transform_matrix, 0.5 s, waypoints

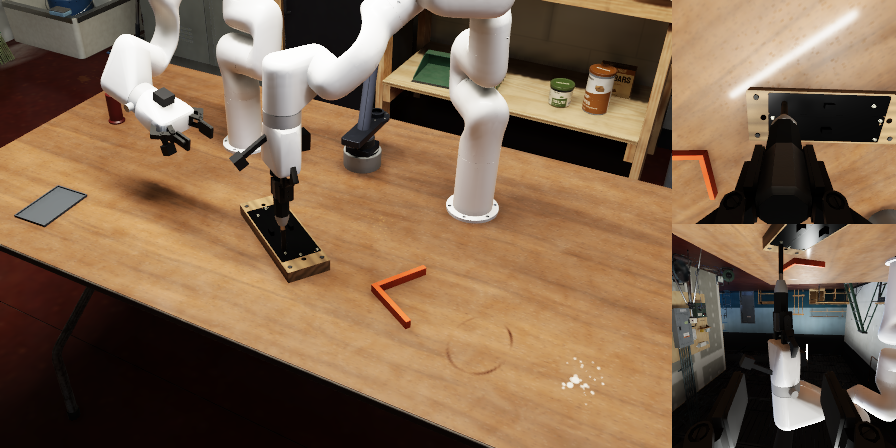R 406 -212 229, 17 96 -21, -99 17 0, 60. L 454 44 200, 4 -2 -100, -55 -84 0, 30. Camera 1548 773 1049, -71 -39 -58, -48 88 0
right matrix: -0.039 -0.985 0.166 0.406 -0.209 0.170 0.963 -0.212 -0.977 0.003 -0.213 0.229; gripper: 0.060
left matrix: 0.836 -0.547 0.042 0.454 -0.546 -0.837 -0.024 0.044 0.048 -0.002 -0.999 0.200; gripper: 0.030

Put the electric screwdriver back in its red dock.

left matrix: 0.831 -0.554 0.049 0.453 -0.554 -0.832 -0.020 0.040 0.051 -0.010 -0.999 0.219; gripper: 0.000
